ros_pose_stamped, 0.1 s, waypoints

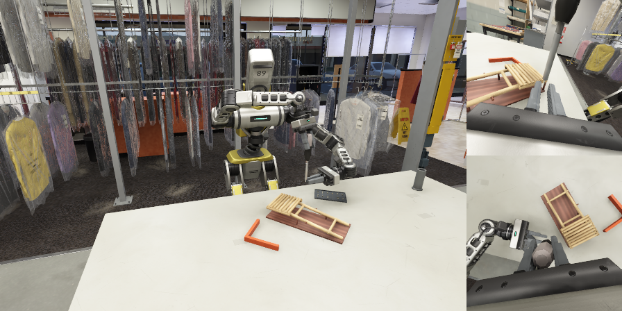R 478 99 287, 34 17 -92, 42 -91 -1, 27. L 469 117 114, 0 -99 -15, -100 0 1, 14. Base. Camera 1436 -471 630, -92 22 -34, 24 97 -2
right_pose: {position: {x: 0.4777, y: 0.0986, z: 0.2867}, orientation: {x: -0.958, y: -0.211, z: -0.190, w: 0.048}}
right_gripper: {position: 0.0275}
left_pose: {position: {x: 0.4691, y: 0.1170, z: 0.1139}, orientation: {x: 0.538, y: -0.533, z: 0.460, w: 0.463}}
left_gripper: {position: 0.0140}
base: {forward: 0.0000, left: 0.0000, turn_left: 0.000}

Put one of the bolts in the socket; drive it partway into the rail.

right_pose: {position: {x: 0.4817, y: 0.0935, z: 0.2867}, orientation: {x: -0.958, y: -0.211, z: -0.189, w: 0.045}}
right_gripper: {position: 0.0003}
left_pose: {position: {x: 0.4663, y: 0.1427, z: 0.1180}, orientation: {x: 0.611, y: -0.530, z: 0.391, w: 0.439}}
left_gripper: {position: 0.0090}
base: {forward: 0.0000, left: 0.0000, turn_left: -0.001}
